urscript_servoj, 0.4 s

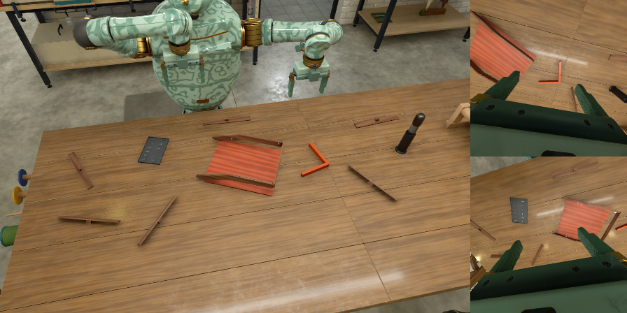R joints 141 25 -92 103 -92 118 -140, 405 -71 368, 0 0 -100, 0 100 0, 110. L joints 122 66 -84 104 161 -144 98, 462 362 301, 0 0 -100, 0 100 0, 110. Torso joints 230. Base. Camera 1353 -75 1068, -63 12 -77, 19 98 0
servoj([2.4681, 0.4376, -1.6059, 1.8059, -1.6096, 2.0544, -2.4426]) # right
rq_move(0) # right
servoj([2.1356, 1.1598, -1.4677, 1.8223, 2.8110, -2.5107, 1.7090]) # left
rq_move(0) # left
set_torso([0.230])
set_base([0.000, 0.000, 0.0000])

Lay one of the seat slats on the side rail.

servoj([2.4621, 0.4440, -1.6102, 1.8082, -1.6152, 2.0519, -2.4038]) # right
servoj([2.1325, 1.1584, -1.4668, 1.8199, 2.8080, -2.5092, 1.7064]) # left
